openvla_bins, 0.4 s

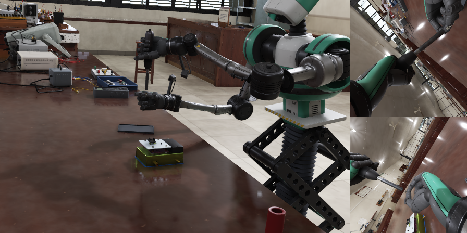R -111 -78 1663, -3 2 -100, -100 -9 3, 0, tips 18 40 106, 19 52 108, 7 45 64, -10 43 57, -22 42 52. L -156 -230 1608, -96 10 -26, 27 12 -96, 0, tips 35 -64 103, 20 -39 66, 6 -38 66, -10 -33 62, -22 -32 59. Base. Camera 540, 8 -96 -26

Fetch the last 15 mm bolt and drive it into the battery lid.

128 128 128 128 128 128 0 129 128 129 128 128 127 128 128 128 128 128 128 128 128 128 128 128 128 128 128 128 0 128 128 128 128 128 128 128 128 128 128 128 128 128 128 128 128 128 128
